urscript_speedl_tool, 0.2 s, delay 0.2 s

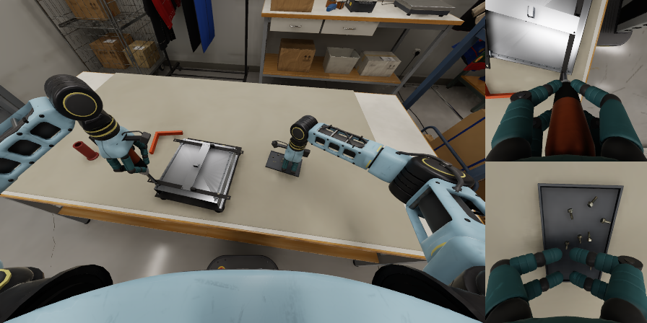R 200 591 389, 0 100 0, 33 0 94, 8, tips 19 -12 109, 19 12 109, -19 12 109, -19 -12 109. L -312 401 266, 1 100 -2, 0 -2 -100, 11, tips 19 14 130, 19 -13 130, -19 -4 129, -19 5 130. Base. Head 0 55. Camera 605, 0 82 57, 100 0 0

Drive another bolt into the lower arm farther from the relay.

speedl(in_tool([0.000, 0.000, 0.000, 0.00, 0.00, 0.00]), a=5) # right
rq_move(237) # right
set_thumb([0.000, 0.000, 0.000]) # right
set_index([0.000, 0.000, 0.000]) # right
set_middle([0.000, 0.000, 0.000]) # right
set_ring([0.000, 0.000, 0.000]) # right
speedl(in_tool([-0.002, 0.004, -0.029, 0.00, 0.00, 0.00]), a=5) # left
rq_move(255) # left
set_thumb([0.000, 0.000, 0.000]) # left
set_index([0.000, 0.000, 0.000]) # left
set_middle([0.000, 0.000, 0.000]) # left
set_ring([0.005, -0.005, 0.000]) # left
set_base([0.000, 0.000, 0.00])
set_head([0.00, 0.00])
